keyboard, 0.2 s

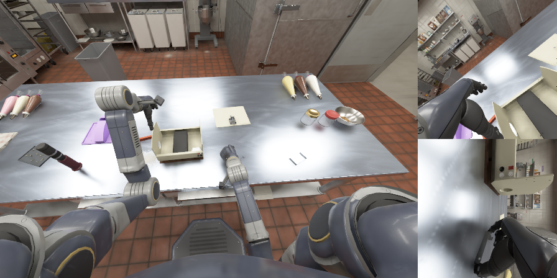R 128 659 377, 51 72 47, -68 0 74, 49, tips 15 2 125, 15 89 126, 6 43 69, -9 40 61, -21 39 55. L -242 431 439, 0 100 9, 7 9 -99, 96, tips 15 12 123, 21 -106 124, 4 -106 125, -13 -107 122, -28 -104 102. Base. Camera 672, 0 80 59, 100 0 0

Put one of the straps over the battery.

R> x15 middle 0 0 -1 ring 0 0 -1 little -1 0 -2
